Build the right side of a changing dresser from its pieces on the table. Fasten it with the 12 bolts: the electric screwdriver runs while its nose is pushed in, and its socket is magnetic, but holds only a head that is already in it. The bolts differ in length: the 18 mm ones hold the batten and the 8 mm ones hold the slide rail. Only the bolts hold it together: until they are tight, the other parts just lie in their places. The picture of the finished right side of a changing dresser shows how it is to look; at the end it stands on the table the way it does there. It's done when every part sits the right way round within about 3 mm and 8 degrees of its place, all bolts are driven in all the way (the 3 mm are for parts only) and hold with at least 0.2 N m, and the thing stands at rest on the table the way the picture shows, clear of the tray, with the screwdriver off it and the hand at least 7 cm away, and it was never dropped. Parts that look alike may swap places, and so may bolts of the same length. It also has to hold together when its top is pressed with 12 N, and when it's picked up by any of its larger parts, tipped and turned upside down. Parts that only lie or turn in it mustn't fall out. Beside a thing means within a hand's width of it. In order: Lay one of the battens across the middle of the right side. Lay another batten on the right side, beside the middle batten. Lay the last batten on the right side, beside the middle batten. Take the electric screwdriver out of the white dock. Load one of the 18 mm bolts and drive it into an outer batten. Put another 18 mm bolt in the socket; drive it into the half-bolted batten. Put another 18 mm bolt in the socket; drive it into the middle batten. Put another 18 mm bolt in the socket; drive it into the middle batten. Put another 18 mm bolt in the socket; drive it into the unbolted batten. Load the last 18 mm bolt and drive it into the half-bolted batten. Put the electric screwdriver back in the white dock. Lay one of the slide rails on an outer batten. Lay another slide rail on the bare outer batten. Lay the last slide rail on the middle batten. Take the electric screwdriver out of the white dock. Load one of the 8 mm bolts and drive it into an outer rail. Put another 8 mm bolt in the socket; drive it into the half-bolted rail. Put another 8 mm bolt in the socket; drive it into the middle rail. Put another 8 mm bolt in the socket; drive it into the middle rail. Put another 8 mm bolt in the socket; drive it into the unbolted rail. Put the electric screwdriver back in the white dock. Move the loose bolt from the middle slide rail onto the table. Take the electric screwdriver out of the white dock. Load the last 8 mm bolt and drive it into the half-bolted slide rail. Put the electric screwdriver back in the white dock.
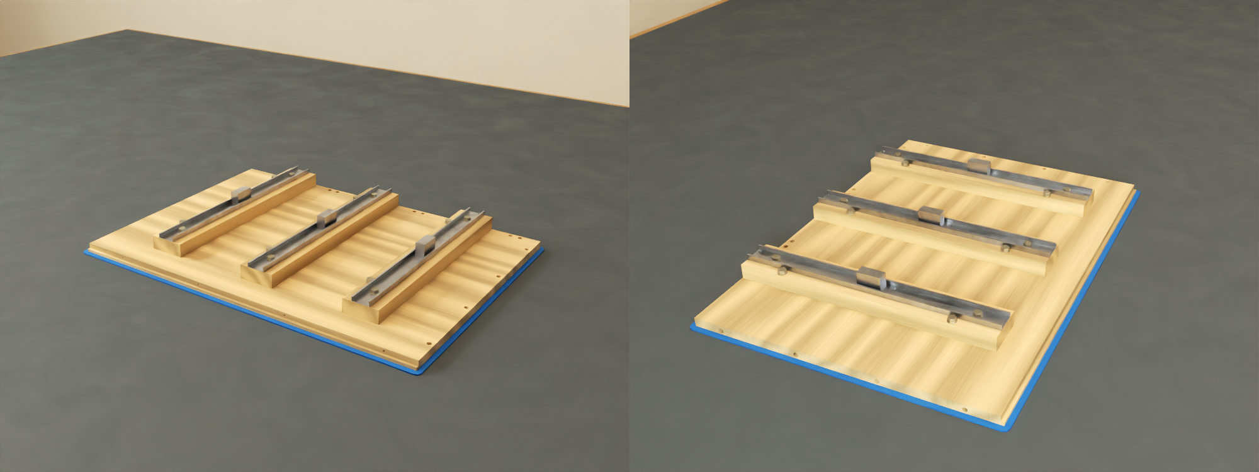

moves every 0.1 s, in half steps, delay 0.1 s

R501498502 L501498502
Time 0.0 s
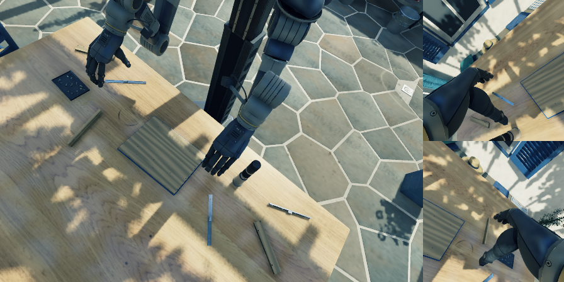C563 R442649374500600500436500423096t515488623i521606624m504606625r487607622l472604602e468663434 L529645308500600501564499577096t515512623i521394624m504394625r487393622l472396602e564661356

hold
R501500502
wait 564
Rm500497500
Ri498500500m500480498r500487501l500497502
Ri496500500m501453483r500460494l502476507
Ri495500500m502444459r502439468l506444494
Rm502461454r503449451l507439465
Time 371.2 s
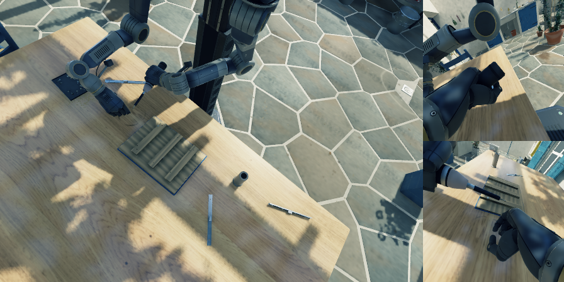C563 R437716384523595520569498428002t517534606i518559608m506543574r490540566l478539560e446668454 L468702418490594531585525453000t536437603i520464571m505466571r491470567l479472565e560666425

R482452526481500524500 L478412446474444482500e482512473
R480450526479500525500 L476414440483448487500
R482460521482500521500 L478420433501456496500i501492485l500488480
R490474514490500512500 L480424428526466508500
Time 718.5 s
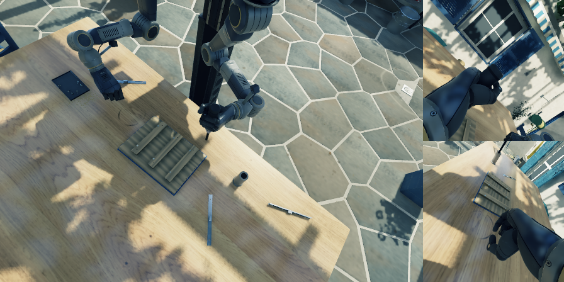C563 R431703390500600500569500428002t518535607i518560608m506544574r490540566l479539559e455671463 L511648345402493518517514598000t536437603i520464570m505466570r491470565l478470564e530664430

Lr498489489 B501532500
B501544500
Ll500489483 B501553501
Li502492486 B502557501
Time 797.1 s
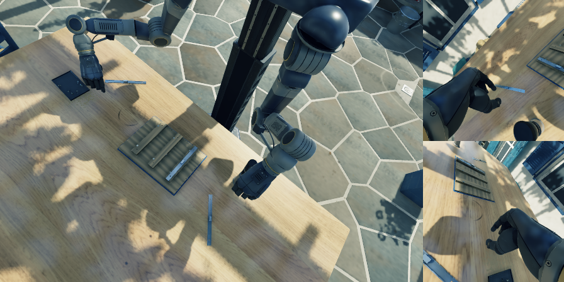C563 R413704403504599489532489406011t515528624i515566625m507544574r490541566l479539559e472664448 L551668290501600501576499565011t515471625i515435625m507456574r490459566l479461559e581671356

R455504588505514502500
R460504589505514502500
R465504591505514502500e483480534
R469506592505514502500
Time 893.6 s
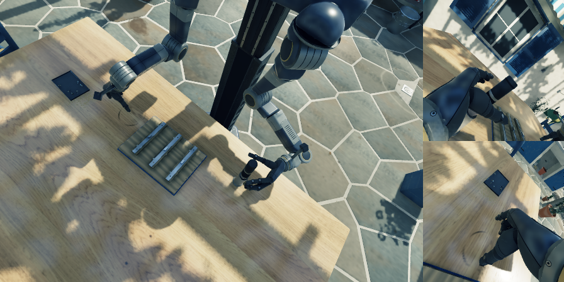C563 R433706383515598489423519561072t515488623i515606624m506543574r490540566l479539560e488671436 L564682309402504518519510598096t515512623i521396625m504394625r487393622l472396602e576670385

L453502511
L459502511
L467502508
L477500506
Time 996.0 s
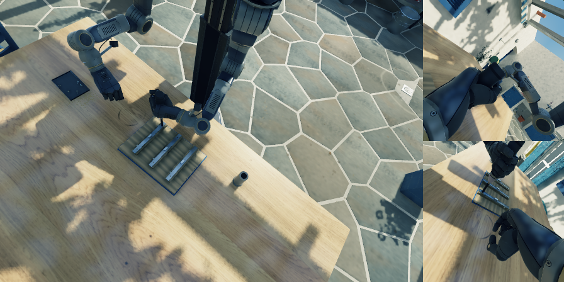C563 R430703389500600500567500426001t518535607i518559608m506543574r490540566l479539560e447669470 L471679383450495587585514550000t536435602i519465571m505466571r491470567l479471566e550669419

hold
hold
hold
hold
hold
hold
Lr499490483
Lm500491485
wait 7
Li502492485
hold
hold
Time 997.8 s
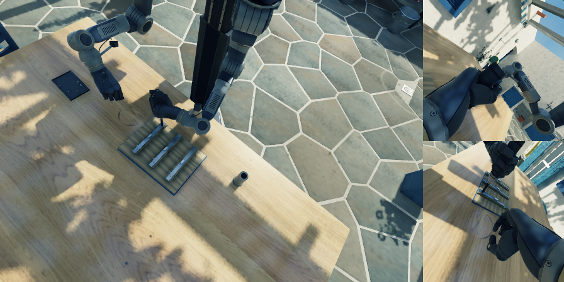C563 R430703389500600500567500426001t518535607i518559608m506543574r490540566l479539560e447669470 L471679383450495587585514550000t536435602i520465571m506466571r491470567l479471566e550669419

hold
hold
hold
hold
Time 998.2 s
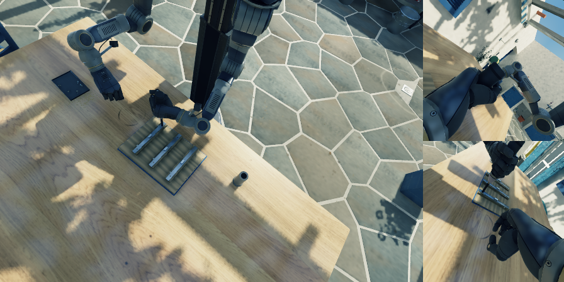C563 R430703389500600500567500426001t518535607i518559608m506543574r490540566l479539560e447669470 L471679383450495587585514550000t536435602i520465571m506466571r491470567l479471566e550669419

hold
hold
hold
hold
hold
hold
Lr499489483
hold
hold
hold
hold
hold
hold
hold
hold
hold
hold
hold
hold
Lm499491486
hold
hold
hold
hold
hold
hold
hold
Lm500491486
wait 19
Lr499490483
hold
hold
hold
hold
hold
hold
Li501492485
hold
hold
hold
hold
hold
hold
hold
hold
R496498499500502500500
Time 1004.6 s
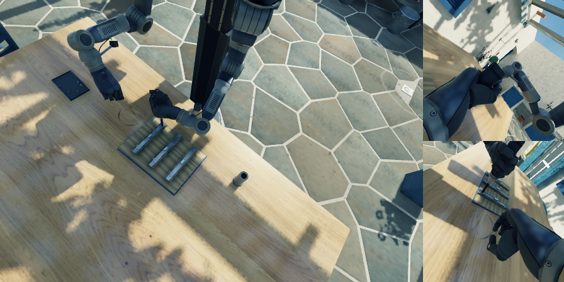C563 R430703389500600500567500426001t518535607i518559608m506543574r490540566l479539560e447669470 L471679383450495587586514550000t536435602i519465571m505466571r491470567l479471566e550669419

R485494499501502497500 L502504499r498490483
R464494500502506495500 L500500500m500491485
R442498500504510494500 L500498500
R427506499505512492500 L496496495506500498500
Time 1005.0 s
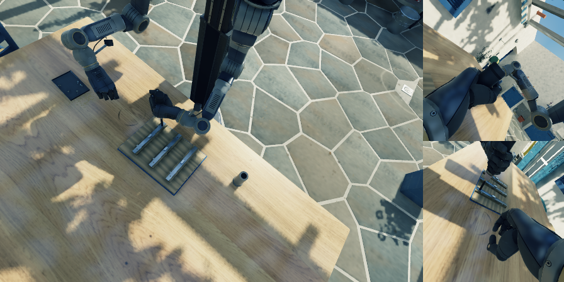C563 R425702389502600501565500424001t518535607i518559608m506543574r490540566l479539560e443668469 L471678383450495586585513550000t536435602i519465571m505466571r491470567l479471566e550669419

R415514499507514489500 L491494486511500496500
R410520498509516488500 L484494478516500492500
R409524497507516489500 L478496468522500486500
R416526496505514492500 L474498463526500484500r499490483
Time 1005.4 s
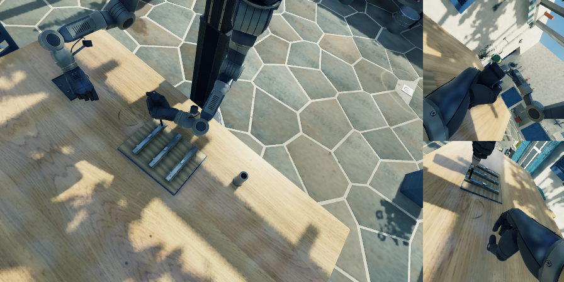C563 R406706389511599507556499417001t518535607i518559608m506543574r490540566l479539560e430663466 L468677379449491586586503551000t536435602i519465571m505466571r491470567l479471566e550669417

R427526497505512492500 L474500463526500484500
R444522497506510494500 L474504465525500482500i502492485
R464514500503508497500 L473504465525500482500
R482506502 L476502470521500486500
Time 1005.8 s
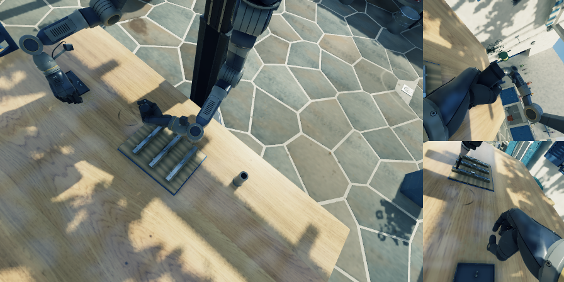C563 R391711388519598510548500412001t518535607i518559608m506543574r490540566l479539560e419655459 L462678370447481583585480549000t536435602i520465571m505466571r491470567l479471566e549671409

L483496476516500490500
L488486485508498493500
L494474489503498497500
L496462495500500500500r500489484
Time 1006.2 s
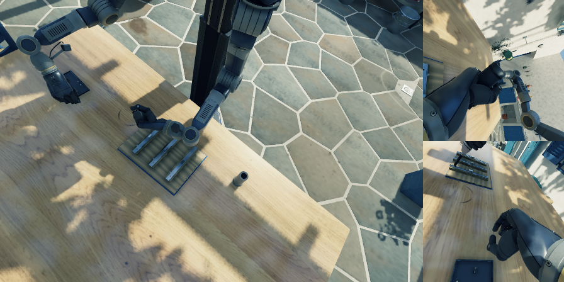C563 R389712388519598509547499412001t518535607i518559608m506543574r490540566l479539560e417654458 L458676365446476580583469547000t536435602i520465571m505466571r491470567l479471566e548671403

L497448499496502501500
L500438506487506505500
L502432516479512512500
L501438532468518518500
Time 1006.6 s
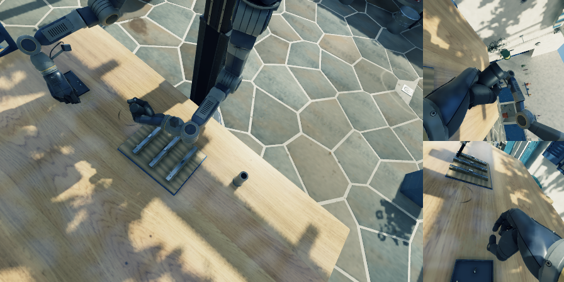C563 R389712388519598509547499412001t518535607i518559608m506543574r490540566l479539560e418654458 L457665366449479584585475546000t536435602i520465571m505466571r491470567l479471566e547671402

L500450542459522521500m500491486
L504472552456524525500
L505496560454526525500
L504516564454528525500r499490483
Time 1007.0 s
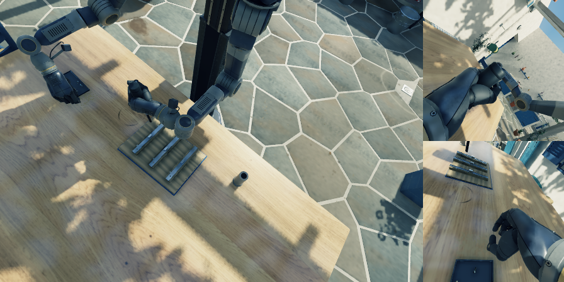C563 R389712388519598509547500412001t518535607i518559608m506543574r490540566l479539560e418654458 L458657376467499594594503533000t536435602i520465571m506466571r492470567l479471566e546671398

L505532562454528525500
L505546562452526526500
L505556562452526526500
L505562562452528526500
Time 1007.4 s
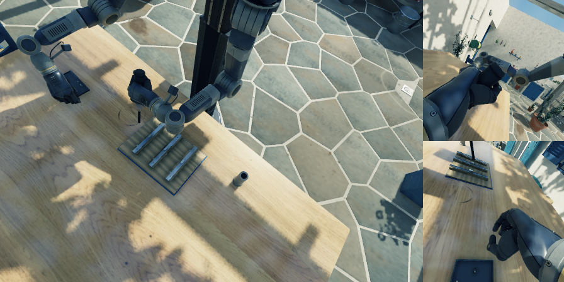C563 R389712388519598509547500412001t518535607i518559608m506543574r490540566l479539560e418654458 L459667390484528595595529507000t536435602i520465571m506466571r491470567l479471566e546671397

L506566557450528527500
L505572556450526527500
L506574553453526528500r498489484
L504576547453526528500
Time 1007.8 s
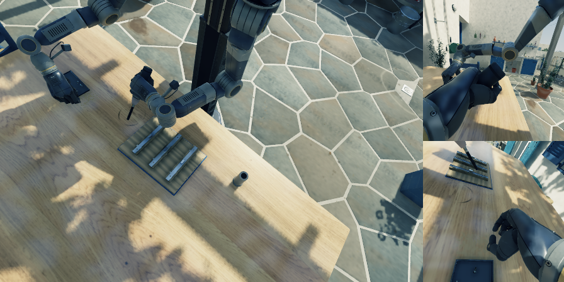C563 R389712388519598509547499412001t518535607i518559608m506543574r490540566l479539560e418654458 L460684402494558581586545474000t536435602i520465571m506466571r491470567l479471566e546671397

L506578545450526527500
L505576538456524525500
L507572531463520520500
L506556523471514515500
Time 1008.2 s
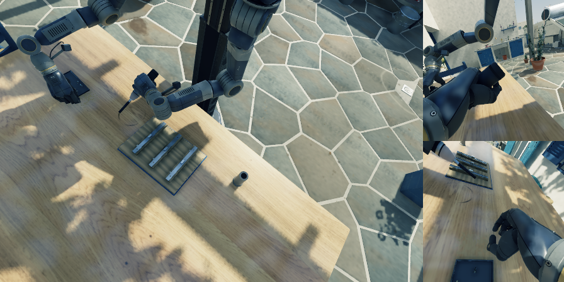C563 R389712388519598509547499412001t518535607i518559608m506543574r490540566l479539560e418654458 L461702411494581559569546444000t536435602i520465571m506466571r491470567l479471566e547671398

L504536516483508511500
L503518508491504505500r499489484
hold
L502498499
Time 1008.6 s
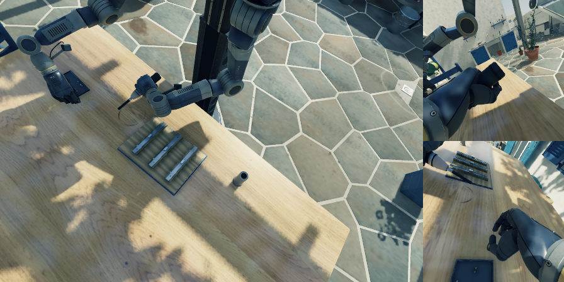C563 R389712388519598509547499412001t518535607i518559608m506543574r490540566l479539560e418654458 L461711414493586550562543435000t536435602i520465571m506466571r491470567l479471566e548671399

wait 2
L503496501499500503500 B500498500
B500489500
B500474500
L497498503 B501461500
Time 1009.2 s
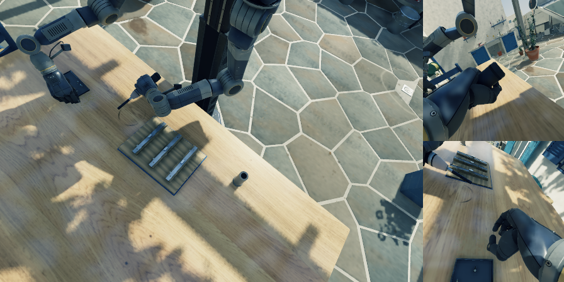C563 R388712389518598510547500412001t518535607i518559608m506543574r490540566l479539560e416654460 L460710414492586550562544435000t536435602i520465571m506466571r491470567l479471566e547671400

R493502509499500498500 B501455500
B501457500
B500465500
B500480500
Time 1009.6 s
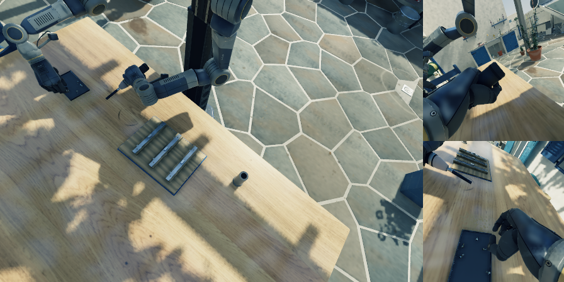C563 R373712402519598509547499412001t518535607i518559608m506543574r490540566l479539560e402654471 L445711427492586550562543435000t536435602i520465571m506466571r491470567l479471566e533671412

hold
Lr499489484
hold
hold
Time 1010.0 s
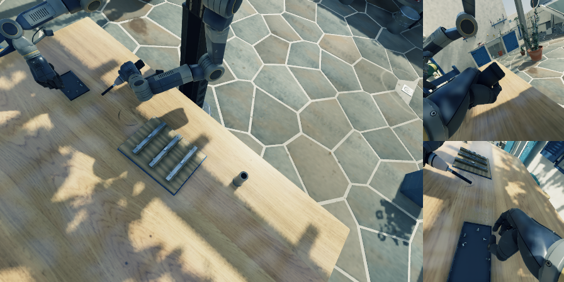C563 R370712404519598510548500412001t518535607i518559608m506543574r490540566l479539560e398654474 L442710429492586550562544435000t536435602i520465571m506466571r491470567l479471566e529671415

hold
hold
hold
hold
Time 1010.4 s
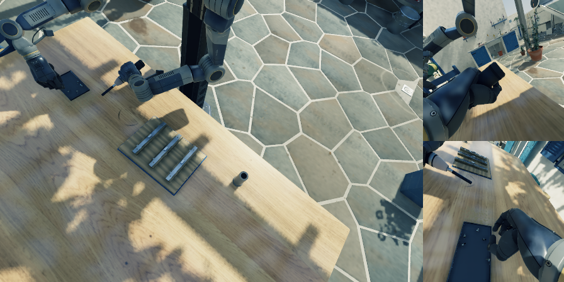C563 R370712404519598510547499412001t518535607i518559608m506543574r490540566l479539560e398654474 L441711429492586550562544435000t536435602i520465571m506466571r491470567l479471566e529671415

hold
hold
hold
hold
